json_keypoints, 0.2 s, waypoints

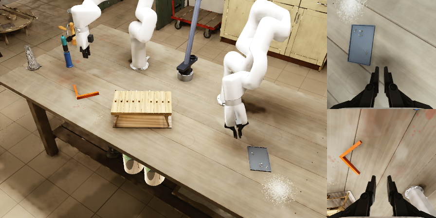R 370 -480 200, 0 0 -100, -92 -39 0, 24. L 373 515 93, 22 39 -89, 57 -79 -21, 10. Camera 1419 793 1126, -63 -42 -65, -56 83 0
{"right": {"points": [370.2, -480.2, 320.0, 390.9, -471.3, 200.1, 350.1, -488.8, 200.0]}, "left": {"points": [346.0, 467.9, 200.4, 381.2, 502.8, 90.1, 363.8, 526.9, 96.3]}}

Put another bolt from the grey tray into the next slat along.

{"left": {"points": [340.5, 506.4, 175.8, 384.7, 555.9, 74.6, 361.3, 574.9, 78.3]}}
